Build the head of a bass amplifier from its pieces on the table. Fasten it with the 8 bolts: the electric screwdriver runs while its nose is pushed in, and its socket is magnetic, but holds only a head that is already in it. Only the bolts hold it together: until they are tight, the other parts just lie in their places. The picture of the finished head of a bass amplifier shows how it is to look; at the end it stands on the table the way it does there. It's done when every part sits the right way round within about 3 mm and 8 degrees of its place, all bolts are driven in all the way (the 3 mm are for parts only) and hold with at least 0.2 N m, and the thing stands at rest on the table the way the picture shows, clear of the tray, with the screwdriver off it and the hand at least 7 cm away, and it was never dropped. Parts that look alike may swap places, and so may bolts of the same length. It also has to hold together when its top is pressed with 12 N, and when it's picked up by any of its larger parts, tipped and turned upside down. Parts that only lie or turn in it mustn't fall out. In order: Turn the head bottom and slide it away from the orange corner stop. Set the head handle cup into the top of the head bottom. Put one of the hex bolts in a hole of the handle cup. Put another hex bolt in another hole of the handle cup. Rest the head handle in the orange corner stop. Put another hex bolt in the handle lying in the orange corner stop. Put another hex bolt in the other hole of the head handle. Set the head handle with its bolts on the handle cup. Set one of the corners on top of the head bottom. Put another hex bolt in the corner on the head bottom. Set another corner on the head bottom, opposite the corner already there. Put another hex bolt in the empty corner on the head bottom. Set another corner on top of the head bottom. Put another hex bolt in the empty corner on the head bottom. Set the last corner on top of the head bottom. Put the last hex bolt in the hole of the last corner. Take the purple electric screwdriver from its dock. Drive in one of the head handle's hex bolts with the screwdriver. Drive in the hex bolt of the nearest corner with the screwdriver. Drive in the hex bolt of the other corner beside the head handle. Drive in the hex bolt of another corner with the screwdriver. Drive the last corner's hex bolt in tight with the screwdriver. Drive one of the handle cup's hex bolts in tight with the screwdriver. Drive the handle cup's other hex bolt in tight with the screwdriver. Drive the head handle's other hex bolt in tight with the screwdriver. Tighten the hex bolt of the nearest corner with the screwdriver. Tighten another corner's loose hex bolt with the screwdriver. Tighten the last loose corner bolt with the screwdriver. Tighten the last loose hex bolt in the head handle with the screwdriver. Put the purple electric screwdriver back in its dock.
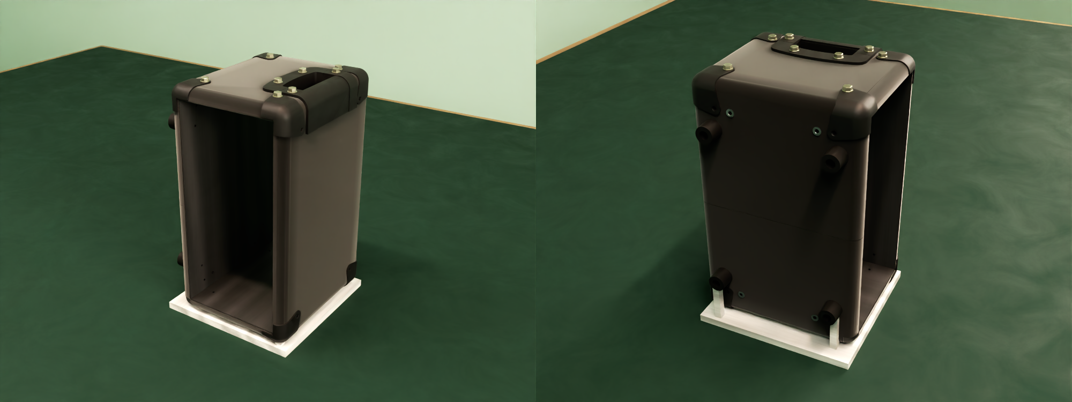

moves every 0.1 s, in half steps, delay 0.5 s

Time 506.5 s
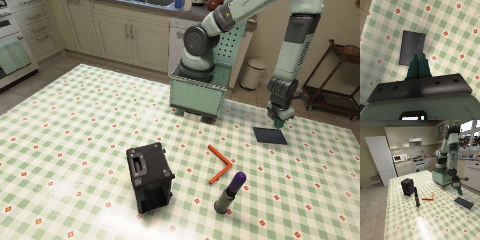C545 R624634387544590508534491406006e581503401

R452450447495438491500
R443450444497436496500
R437456441498436498500
R434458437498436502500
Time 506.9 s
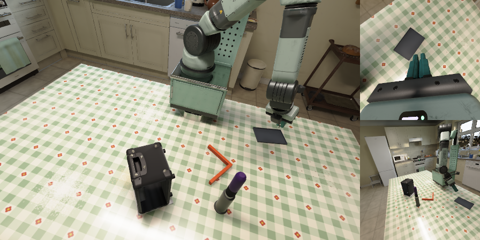C545 R616621377551582525568478430006e570500395

R431460439499438506500
R428460436501438508500e506530471
R421460437502440512500
R417462437502442514500
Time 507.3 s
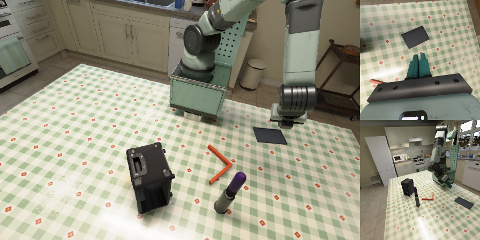C545 R606610366541580544591471469006e566501390

R414466432504446517500
R408468430505450521500
R407470438505456523500
R404472443505460523500
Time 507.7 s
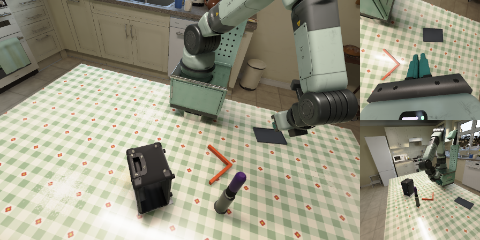C545 R591601352515581557596474513006e565506383

R406480444507464523500
R408488444507468523500
R406490444507472523500
R400492443509474523500
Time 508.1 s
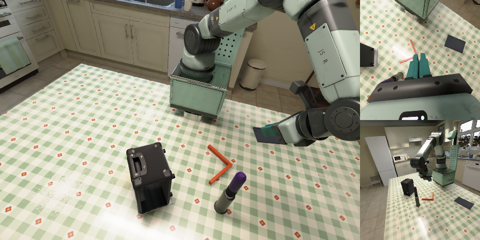C545 R572593338481579558586484549006e564513376

R398498445509478523500
R402504449509480521500
R401506453510482519500
R400508459510484519500
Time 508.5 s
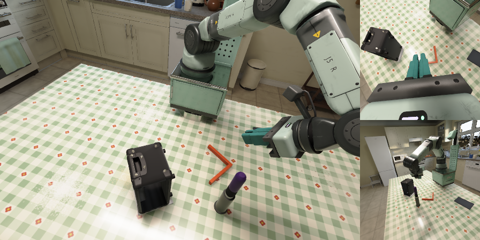C545 R551588326454571554572494569006e563520370

R404510463508486519500
R404518463508488517500
R402526465510490517500
R401536469512490518500
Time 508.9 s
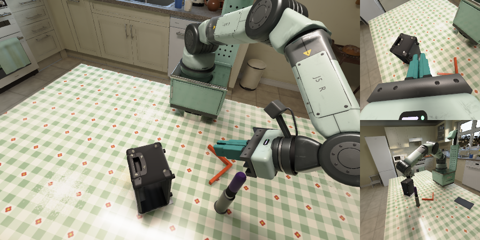C545 R530586314435558549560500580006e559529364

R404542478512492518500
R415544485510494515500
R433544491509496511500
R456538496505496507500
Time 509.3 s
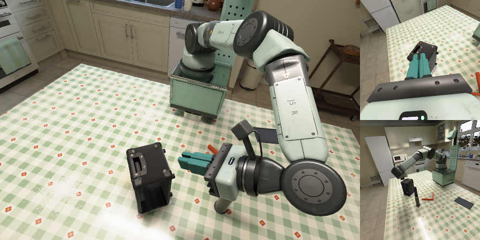C545 R509588306423545546552502585006e553538358

R472532498
R486522502
R496512501500500500500
hold
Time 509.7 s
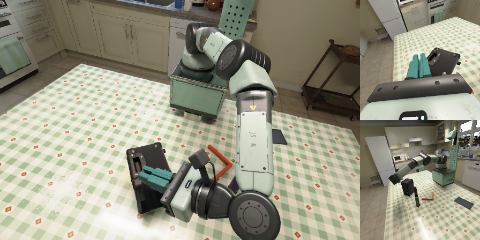C545 R488596301416531545548501588006e544553352

hold
R500500500
hold
hold
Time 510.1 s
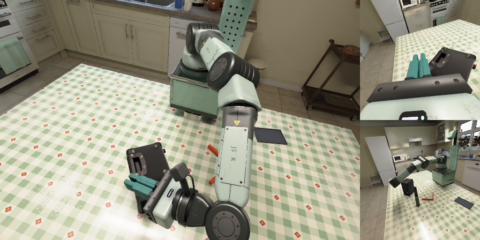C545 R481603301415527544546500589006e541559351

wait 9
R500502502
R503504508
R510508519
R514512530
R514514530
R511510524
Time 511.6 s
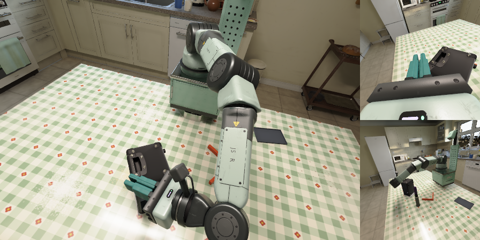C545 R481603301415527544546500589006e541559351

R506504513
hold
R500500500
hold
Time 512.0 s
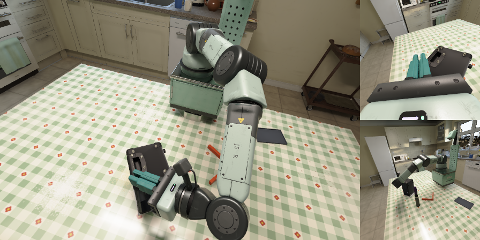C545 R483606306414527544546500589006e544555352

hold
hold
hold
hold
R500504500498500502500
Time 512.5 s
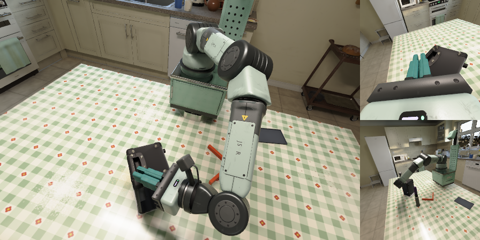C545 R484607308415527544546500589006e546552353

R500510500496500503500
hold
hold
hold
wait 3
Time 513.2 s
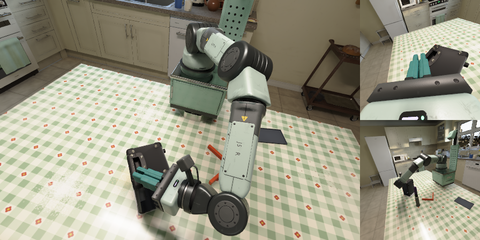C545 R484608308414527544546502589006e547552353

hold
hold
R502502500
hold
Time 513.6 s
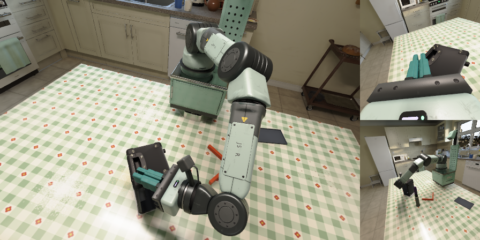C545 R484608308414527544546502589006e547553353

R502500500
hold
hold
hold
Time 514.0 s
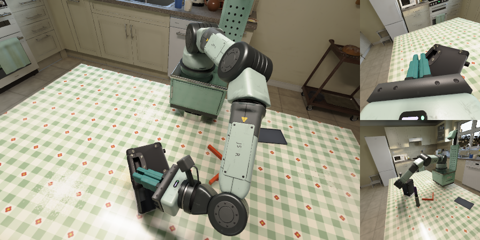C545 R484608308414527544546502589006e547552353

hold
hold
hold
hold
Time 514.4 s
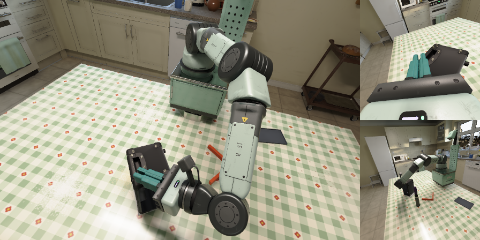C545 R485608308414527544546502589006e547553353

R500502500502500498500
R500506500506500497500
R500506500506500497500
hold
R500502500502500500500
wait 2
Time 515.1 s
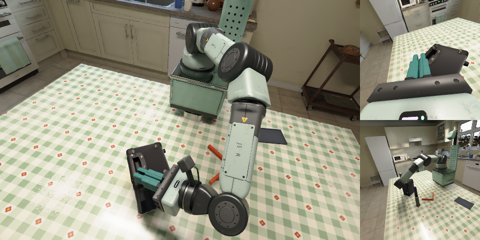C545 R485608308414527544546501589006e547553353

hold
hold
hold
R500500500
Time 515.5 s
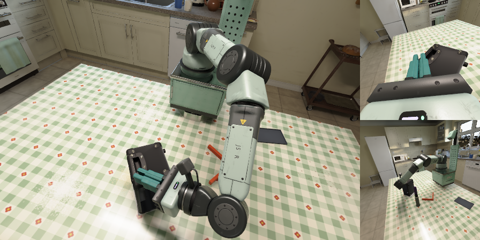C545 R485609308414526545546498589006e546554352

R500500500500500500500
hold
hold
hold
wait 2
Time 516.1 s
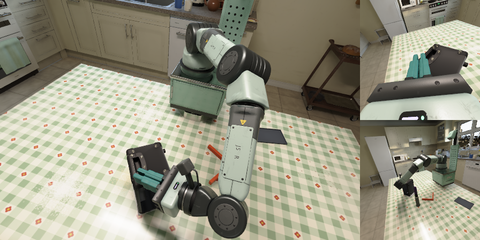C545 R485609308414526545546498589006e546554352

hold
R500500500500500500514
R500500500500500500505
hold
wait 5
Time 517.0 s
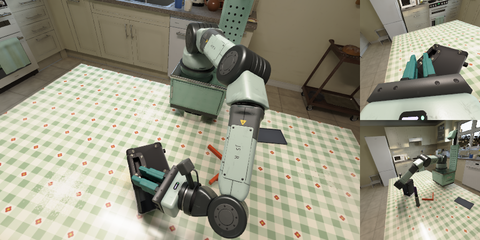C545 R485609308414526545546498589018e546554352

hold
hold
hold
hold
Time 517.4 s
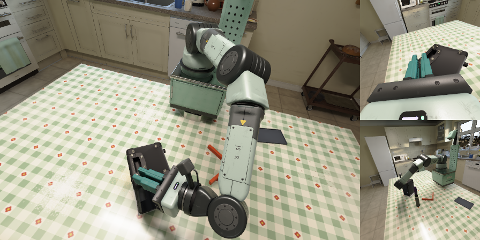C545 R485609308414526545546498589011e546554352

hold
hold
hold
hold
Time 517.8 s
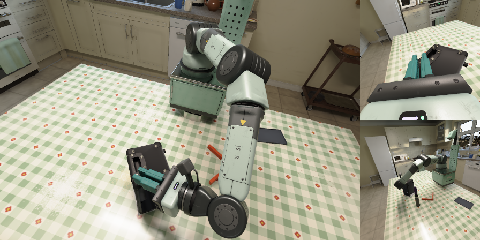C545 R485609308414526545546498589011e546554352

hold
hold
hold
hold
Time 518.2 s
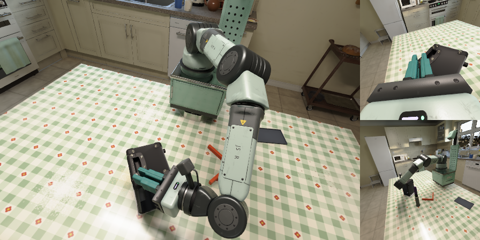C545 R485609308414526545546498589011e546554352

hold
hold
hold
hold
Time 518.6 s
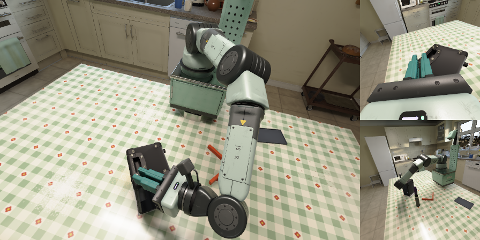C545 R485609308414526545546498589011e546554352

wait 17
R502492498
R506482497
R513470494
R519462492498500498500
R531458494495500489508
R545458498489500478500
R561460500484500468519
R579466500479500459500
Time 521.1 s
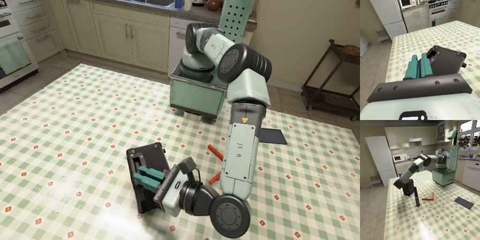C545 R486606307414526545546498589011e546553352

R591476502476500453513
R600480503472500448500
R602488505473502446512
R604492505473502446500
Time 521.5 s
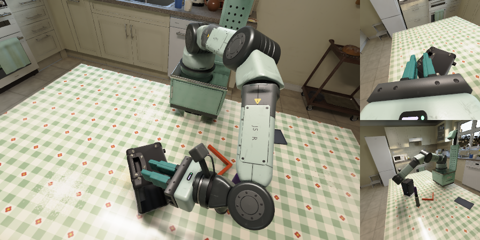C545 R493597306418537543546498589026e548544355

R608496506473500446500
R606504508473500446500
R602510509472500448500
R592514508476500451500
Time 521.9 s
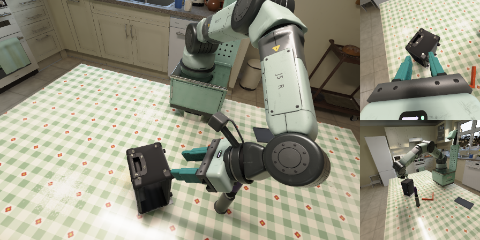C545 R513592307437570533545499589051e549525363

R574518505479502459500
R556526503484502468500
R542532501489500476500
R524534499494500487500
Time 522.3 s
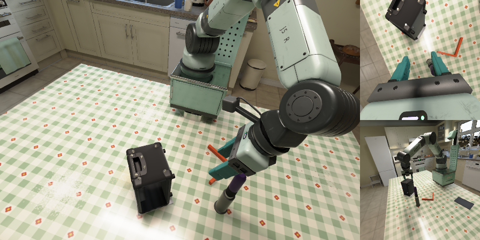C545 R536592308470594516544499590056e546509374

R510526499
hold
hold
hold
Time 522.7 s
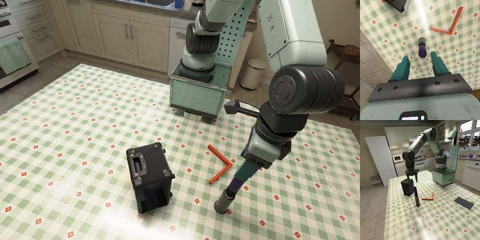C545 R551596309497600502545500589056e542501380

hold
hold
hold
hold
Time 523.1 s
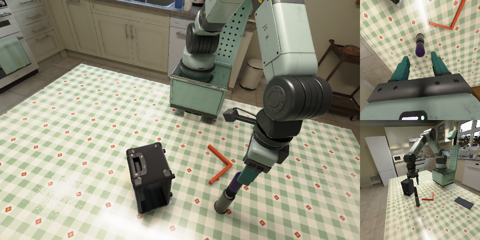C545 R553601309500600500545500589056e541502379

R500506500500498500497
R500520500
R500536500500500500490
R500548502500500500504
R502552502
R500554498
R500556498500500500496
R500556502
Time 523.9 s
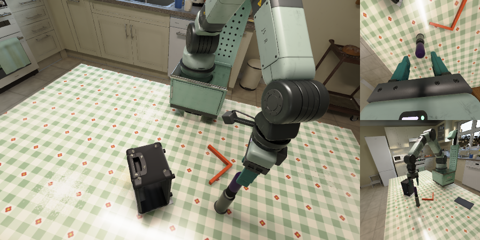C545 R553603309500600500544500590048e541502379

R501550504500500500496
R502540502
R502526500
R500512500
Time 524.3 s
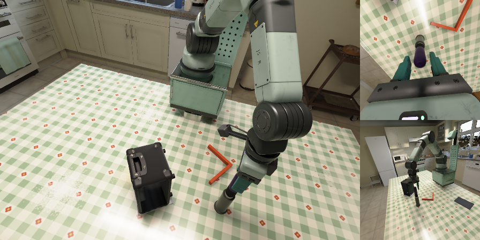C545 R553615309500600500544499590049e541507375

hold
hold
R500500500
hold
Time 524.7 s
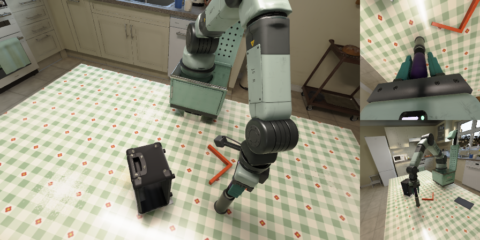C545 R554624310500600501544499590040e542512370

hold
R498504498
R498508498
R498508500
R498508500
R498506502
R500500500
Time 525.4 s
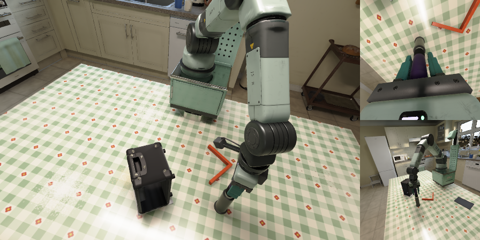C545 R554625310500600500544499590040e542513370

hold
hold
hold
hold
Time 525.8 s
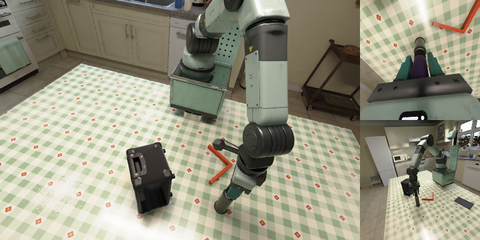C545 R553627309501600500544500590040e542513369

hold
R500500502500500500460
hold
R500500500
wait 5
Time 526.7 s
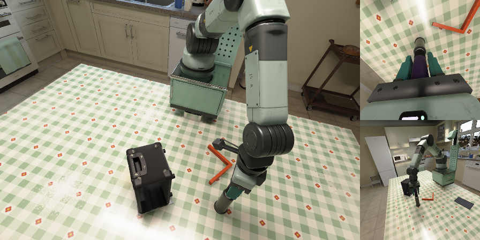C545 R553627310501600500544499590033e542513369

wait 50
R500498500
R498486502
R498470502
R498452500
R500438498
R500428500
R500418500
R500418500
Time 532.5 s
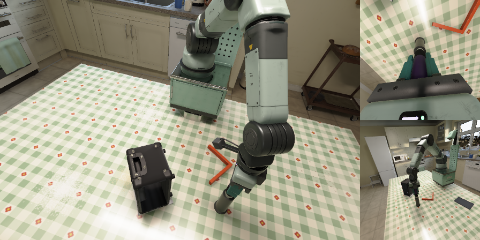C545 R553625310500600500544499590030e542513370

R500414498
R488412500
R471412504
R451424508
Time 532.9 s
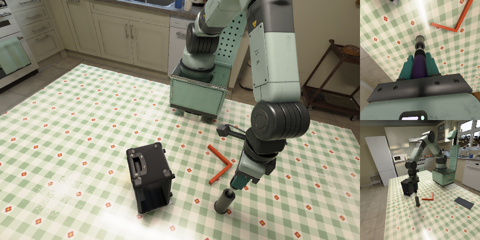C545 R553612310500600500544499590030e541507375

R436434510
R420446512500498500500
R412450513
R408456512
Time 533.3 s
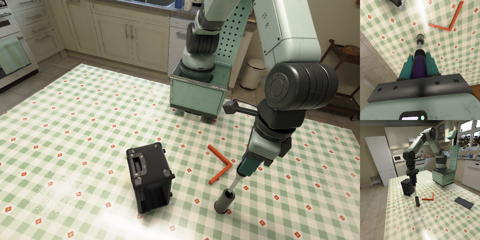C545 R551593310500600500544500590030e539500382

R408458512
R412464513500498502500
R410464513
R406468510500498500500
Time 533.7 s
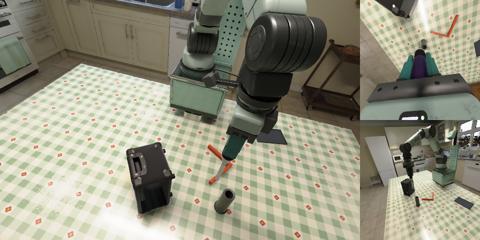C545 R536580312501600500543500590030e533494388

R406472510
R412482513
R424494512
R448506509
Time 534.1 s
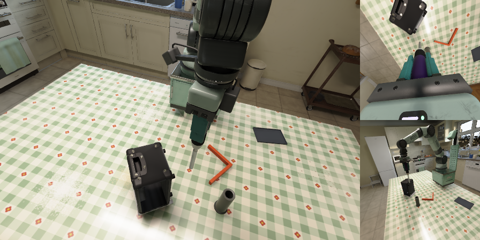C545 R517571315500600500542500591030e526491393

R467512504
R486510502
hold
hold
